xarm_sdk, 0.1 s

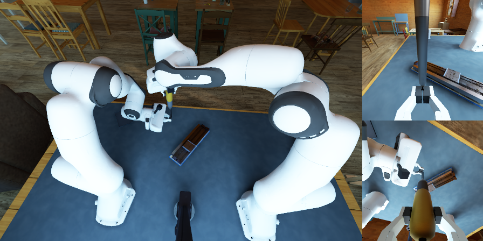R 481 122 352, 0 0 -100, 41 -91 0, 34. L 478 132 133, 1 -99 -15, -100 -1 0, 2. Camera -87 7 904, 58 5 -81, 9 -100 0
right.set_servo_cartesian([481.2, 121.9, 352.1, 179.9, 0.2, 24.0])
right.set_gripper_position(361)
left.set_servo_cartesian([478.3, 131.7, 133.2, 179.3, -81.6, -89.0])
left.set_gripper_position(20)

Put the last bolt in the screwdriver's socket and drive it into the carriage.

right.set_servo_cartesian([481.1, 121.9, 353.1, 180.0, 0.2, 24.0])
right.set_gripper_position(0)
left.set_servo_cartesian([478.3, 131.7, 135.1, 179.4, -81.6, -89.1])
left.set_gripper_position(0)
